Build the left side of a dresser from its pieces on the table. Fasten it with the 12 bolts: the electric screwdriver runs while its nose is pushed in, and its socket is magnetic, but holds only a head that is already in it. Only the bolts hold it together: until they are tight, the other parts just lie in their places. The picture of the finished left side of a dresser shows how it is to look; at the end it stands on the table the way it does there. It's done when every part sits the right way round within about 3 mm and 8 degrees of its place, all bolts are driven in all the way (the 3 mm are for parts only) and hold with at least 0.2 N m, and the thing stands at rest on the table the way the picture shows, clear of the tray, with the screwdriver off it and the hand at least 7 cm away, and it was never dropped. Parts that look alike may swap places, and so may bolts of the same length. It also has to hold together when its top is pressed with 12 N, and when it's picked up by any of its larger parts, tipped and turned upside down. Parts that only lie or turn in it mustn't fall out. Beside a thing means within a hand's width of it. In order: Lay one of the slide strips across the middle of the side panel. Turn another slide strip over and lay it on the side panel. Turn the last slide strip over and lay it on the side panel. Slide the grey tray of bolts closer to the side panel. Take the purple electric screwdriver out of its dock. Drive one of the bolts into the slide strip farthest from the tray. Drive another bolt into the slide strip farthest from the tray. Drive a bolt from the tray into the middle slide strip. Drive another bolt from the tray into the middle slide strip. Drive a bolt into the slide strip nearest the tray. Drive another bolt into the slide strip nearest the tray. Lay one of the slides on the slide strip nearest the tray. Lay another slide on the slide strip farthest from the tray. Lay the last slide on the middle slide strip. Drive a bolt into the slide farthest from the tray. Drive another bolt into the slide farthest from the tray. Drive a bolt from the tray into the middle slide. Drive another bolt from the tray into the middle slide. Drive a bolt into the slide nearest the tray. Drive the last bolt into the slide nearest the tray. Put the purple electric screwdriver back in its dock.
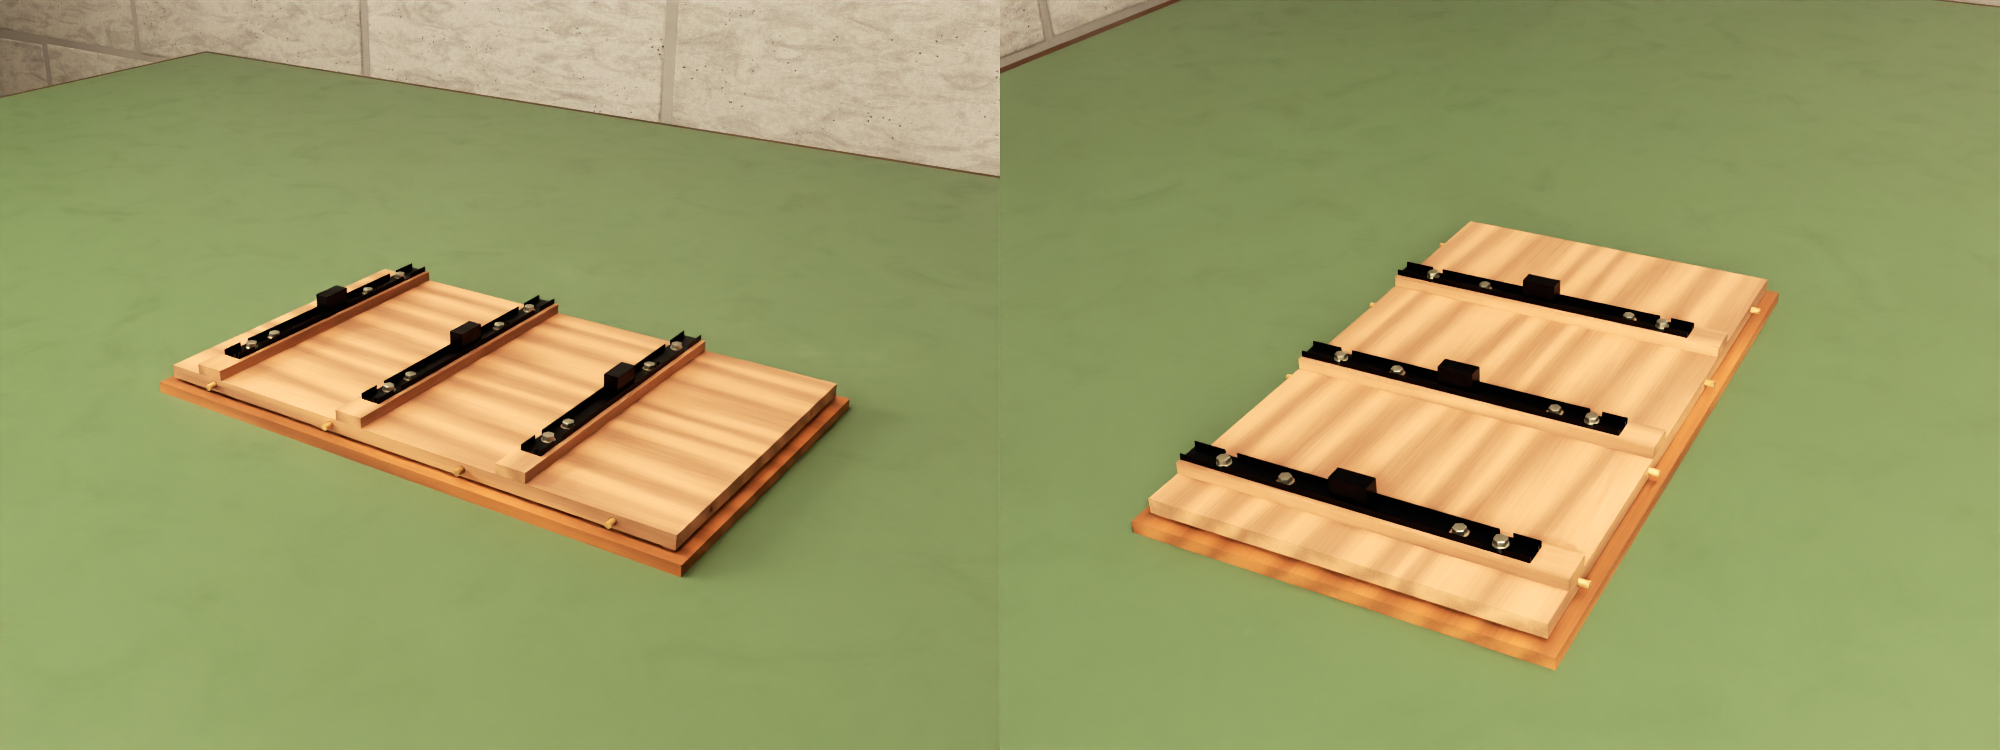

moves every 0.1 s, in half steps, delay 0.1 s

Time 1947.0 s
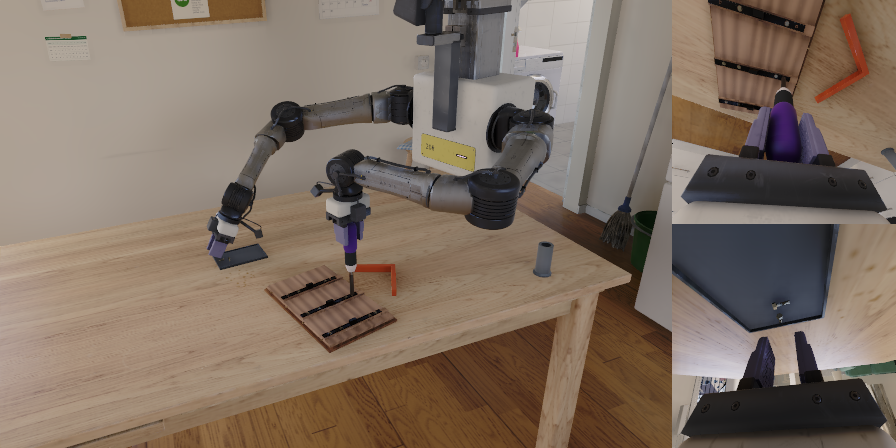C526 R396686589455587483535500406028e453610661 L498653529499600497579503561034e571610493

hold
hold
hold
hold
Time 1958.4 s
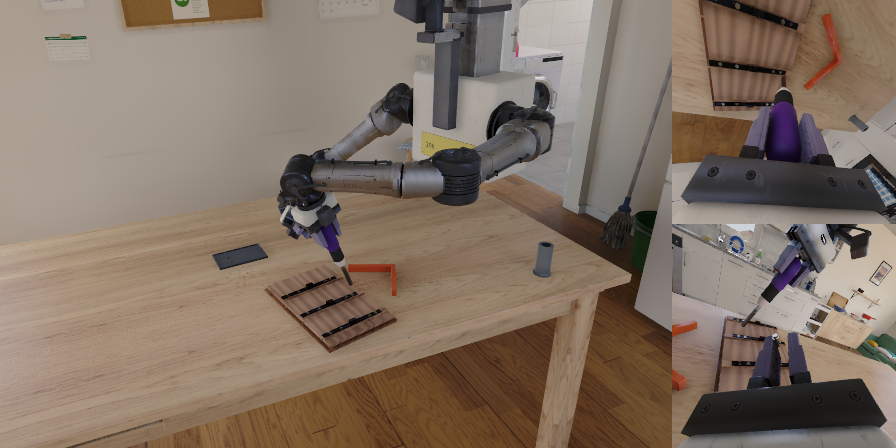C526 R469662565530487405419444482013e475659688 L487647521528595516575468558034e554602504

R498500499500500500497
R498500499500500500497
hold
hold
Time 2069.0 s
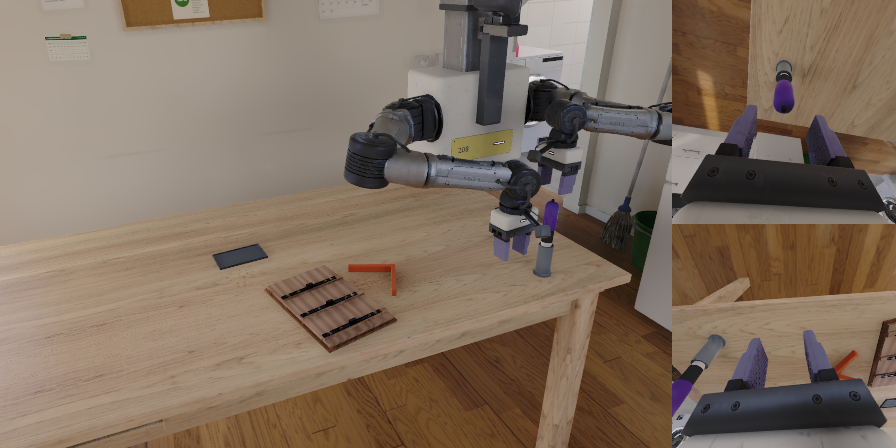C526 R590655517502600499411502455046e511593510 L631636557502600497461504592062e708601577

hold
hold
hold
hold
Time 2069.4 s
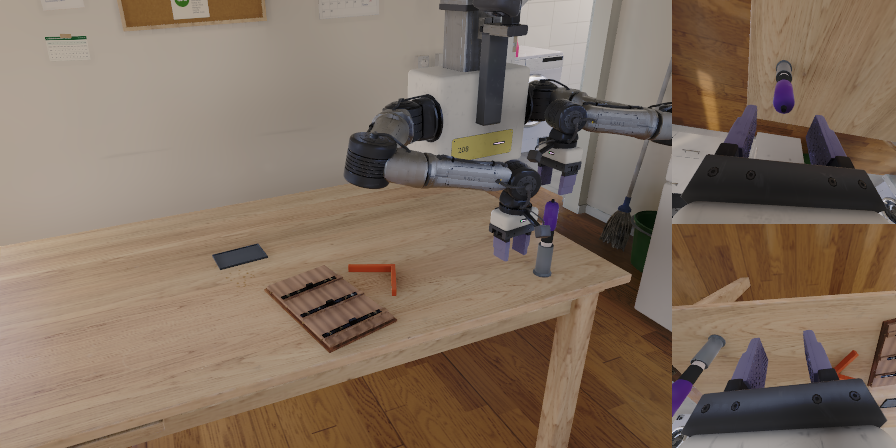C526 R590655517502600499411502455046e511593510 L631636557502600497461504592062e708601577

done
